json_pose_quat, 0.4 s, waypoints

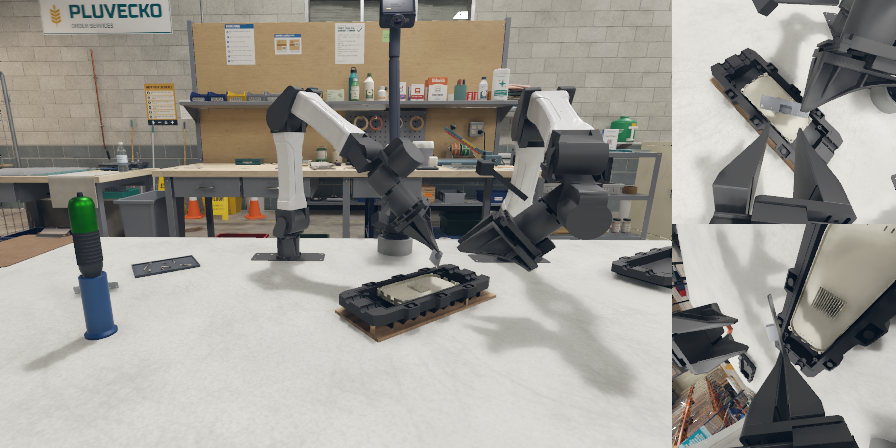R 320 33 106, 20 66 -73, -27 -68 -69, 1. L 368 75 130, -26 -67 -69, -95 32 5, 35. Camera 1019 -143 312, -97 -3 -22, -3 100 0
{"right": {"position": [0.320, 0.033, 0.106], "rotation": [0.367, -0.914, 0.166, -0.044], "gripper": 0.001}, "left": {"position": [0.368, 0.075, 0.130], "rotation": [0.330, 0.545, -0.741, 0.212], "gripper": 0.035}}

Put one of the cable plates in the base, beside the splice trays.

{"right": {"position": [0.321, 0.033, 0.107], "rotation": [0.369, -0.914, 0.164, -0.048], "gripper": 0.000}, "left": {"gripper": 0.032}}
